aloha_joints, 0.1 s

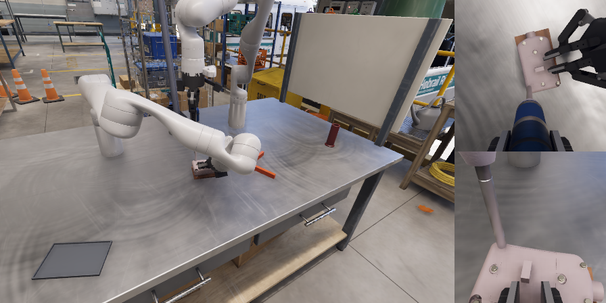R joints 4 85 -66 53 26 102 122, 419 -35 61, -79 10 -61, 13 99 1, 19. L joints 25 35 -49 84 27 73 43, 341 -61 240, 1 0 -100, 87 -50 1, 33. Camera 1053 -381 554, -71 47 -52, 52 85 6
[0.444, 0.603, -0.851, 1.463, 0.464, 1.278, 0.757, 0.39, 0.069, 1.483, -1.143, 0.916, 0.451, 1.785, 2.126, 0.22]

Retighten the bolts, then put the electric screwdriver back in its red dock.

[0.438, 0.603, -0.850, 1.478, 0.467, 1.264, 0.756, 0.23, 0.067, 1.491, -1.137, 0.928, 0.460, 1.769, 2.126, 0.22]
